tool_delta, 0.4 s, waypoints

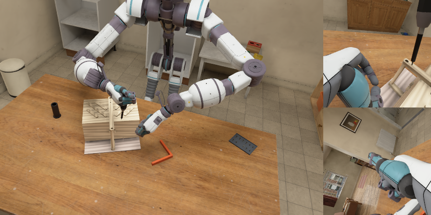R -34 738 930, 99 1 12, 12 24 -96, 0, tips 85 117 98, 32 58 90, 7 50 78. L -42 992 957, -59 74 32, 31 -15 94, 0, tips 24 -46 133, 27 -70 136, 9 -54 93. Base. Camera 1150, 6 65 75, 100 -8 0

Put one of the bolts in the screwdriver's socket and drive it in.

R496467434519508475500t499500501i500502497m500502496 L549478512509466504500t500500500i500501500m499499500 B500500500
